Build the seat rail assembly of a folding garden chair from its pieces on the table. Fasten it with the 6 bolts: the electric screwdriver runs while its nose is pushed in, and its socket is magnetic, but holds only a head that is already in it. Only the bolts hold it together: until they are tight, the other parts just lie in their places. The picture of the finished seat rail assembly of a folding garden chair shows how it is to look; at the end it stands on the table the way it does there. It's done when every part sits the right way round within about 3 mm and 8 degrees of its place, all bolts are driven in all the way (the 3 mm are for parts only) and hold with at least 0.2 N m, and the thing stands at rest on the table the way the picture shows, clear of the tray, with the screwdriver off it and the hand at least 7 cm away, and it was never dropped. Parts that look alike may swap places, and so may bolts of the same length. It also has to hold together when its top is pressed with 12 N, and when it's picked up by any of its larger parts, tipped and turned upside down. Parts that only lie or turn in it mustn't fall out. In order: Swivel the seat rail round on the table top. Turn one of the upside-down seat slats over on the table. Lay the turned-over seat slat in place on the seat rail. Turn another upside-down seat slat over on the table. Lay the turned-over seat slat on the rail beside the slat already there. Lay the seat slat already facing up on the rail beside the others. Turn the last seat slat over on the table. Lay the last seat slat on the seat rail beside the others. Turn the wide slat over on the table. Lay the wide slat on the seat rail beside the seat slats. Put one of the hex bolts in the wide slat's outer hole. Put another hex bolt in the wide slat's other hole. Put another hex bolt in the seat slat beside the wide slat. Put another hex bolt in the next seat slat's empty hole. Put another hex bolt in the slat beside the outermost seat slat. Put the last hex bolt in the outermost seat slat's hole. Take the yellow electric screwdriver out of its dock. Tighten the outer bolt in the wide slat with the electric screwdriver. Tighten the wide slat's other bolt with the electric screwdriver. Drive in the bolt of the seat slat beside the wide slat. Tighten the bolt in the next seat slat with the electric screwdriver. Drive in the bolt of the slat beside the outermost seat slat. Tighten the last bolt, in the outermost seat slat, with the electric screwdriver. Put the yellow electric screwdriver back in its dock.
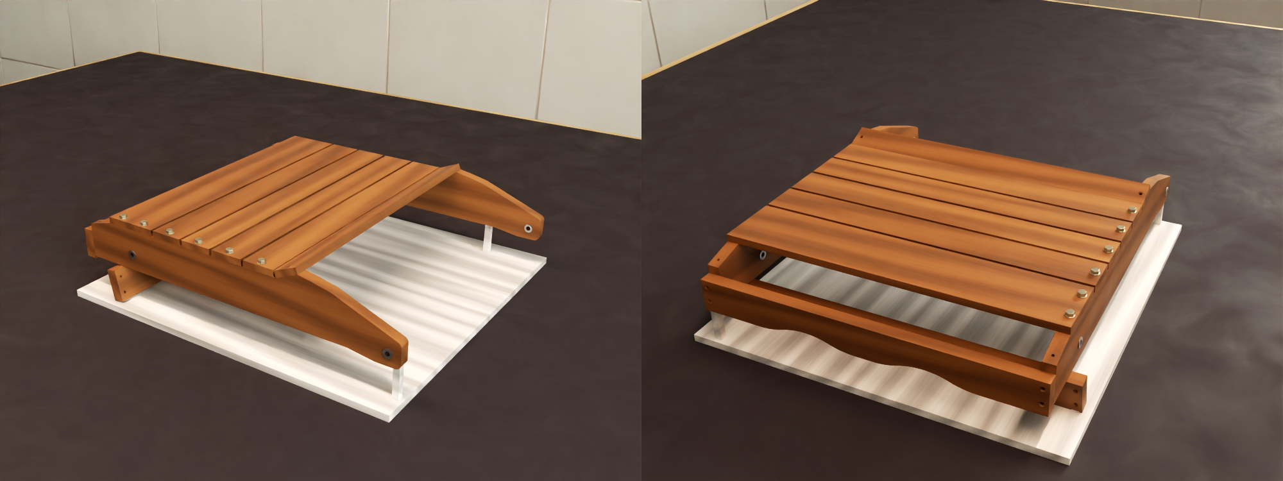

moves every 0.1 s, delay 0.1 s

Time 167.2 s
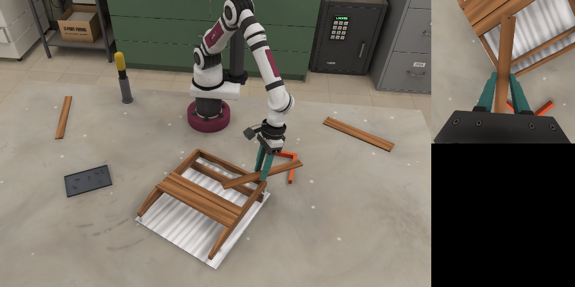C544 R531722445482597483471511595028

R449498499496536501500
R450497497496536501500
R450497494496535502500
R455500493496531502500
R464507496496525502500
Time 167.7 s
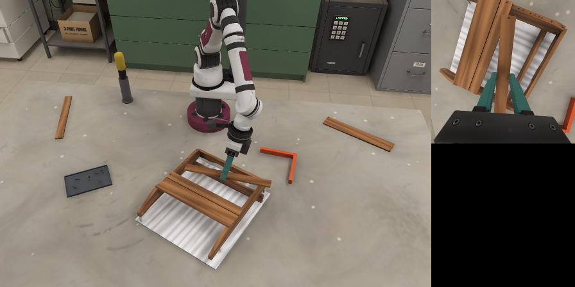C544 R503721444474596491534518592028

R477513498497516501500
R489518499499507501500
R496516500
hold
hold
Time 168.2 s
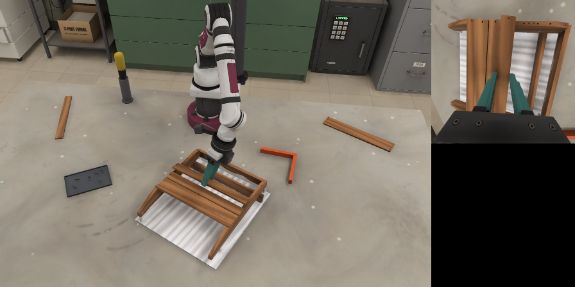C544 R492728443471595495555521580028

hold
R500500500
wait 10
R500500500500501500500
R500502500
R500503500500501500500
R500503500
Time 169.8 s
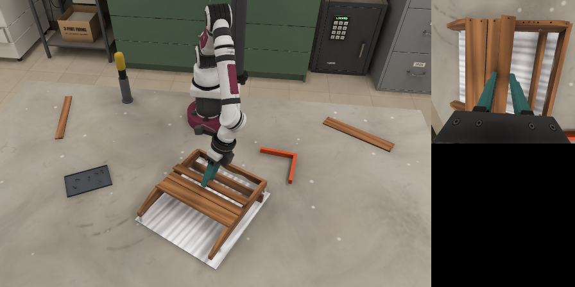C544 R492728443471595495556522580028

R500503500
hold
R500502500
R500502500
R500502500
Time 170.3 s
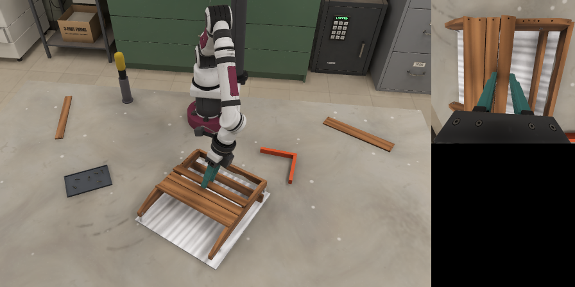C544 R492730443471595495556522580028

R500502500
R500500500
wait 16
R500500500499500500500
R500500500499499500500
hold
hold
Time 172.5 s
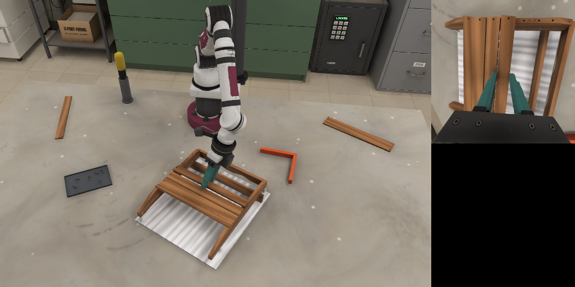C544 R492730443471595494556522580028

R500500500
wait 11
R500500500499500500515
R500500500499500500508
hold
hold
hold
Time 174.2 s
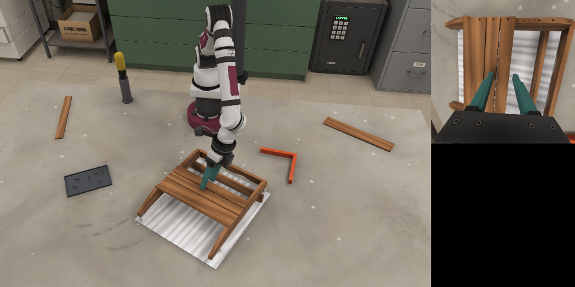C544 R492730443471595493556523580043

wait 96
R500499500
R500488500
R498476499501500500512
R485474494501503499500
R468480488502506499500
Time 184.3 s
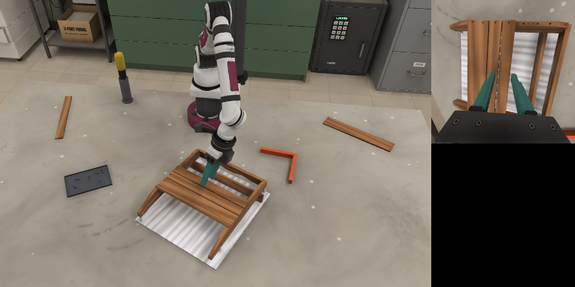C544 R491725442471595493556523580036

R456490486503508499500
R449499487503509499500
R446504489502509499500
R445506492501509499500
R446506496501509499500
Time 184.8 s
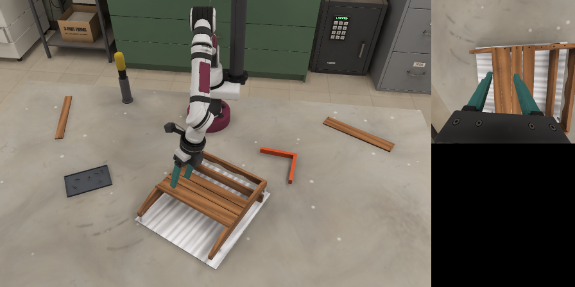C544 R469720436474596502567517572048

R445506499501509499500
R445506503501508499500
R445506506501508499500
R446506509501508499500
R446506511501508498500
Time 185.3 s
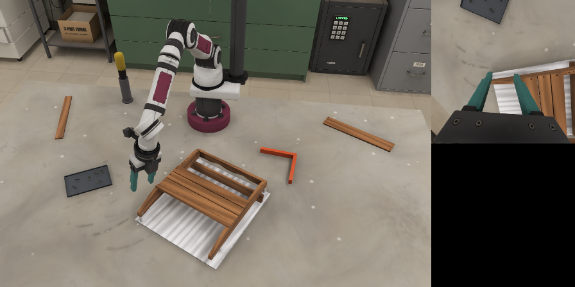C544 R440723436479597508578512561048

R447507515500508498500
R448507518500507499500
R449507521500507499500
R450507523499507498500
R452507527499507498500
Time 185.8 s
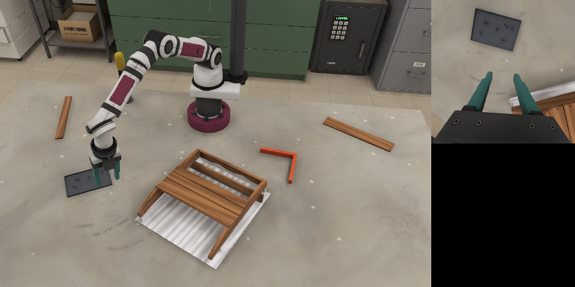C544 R412727444485598512587508549048

R453507529499507498500
R454507531499507498500
R456507533499507499500
R458507536499507499500
R460507538499507498500
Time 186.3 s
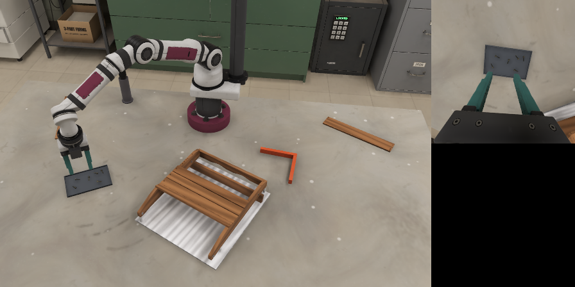C544 R387730459492599511593504538048

R462507540498506498500
R464507541498506499500
R466507543498506499500
R468508544498506499500
R470508546498506499500
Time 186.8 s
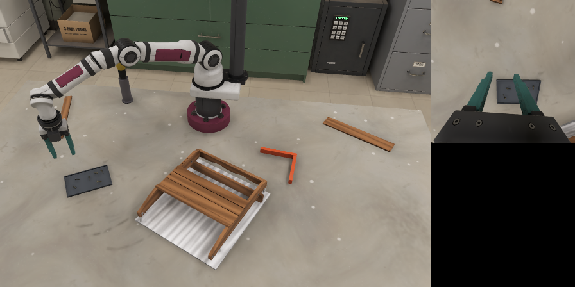C544 R367734481497600508596501526048

R473508547498506500500
R475507549497506500500
R478507548497506500500
R482511545498505500500
R485515539498504500500
